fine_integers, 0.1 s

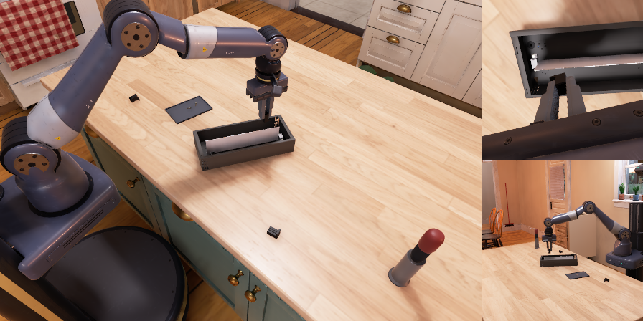R 558 -344 128, 0 0 -100, -87 49 0, 13. Base. Camera -132 -682 748, 58 35 -74, 53 -85 0
55804,-34377,12846,15893,-27061,-10,1349,0,0,0

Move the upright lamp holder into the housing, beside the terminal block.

56114,-37890,11251,13683,-28147,26,965,4,11,-1
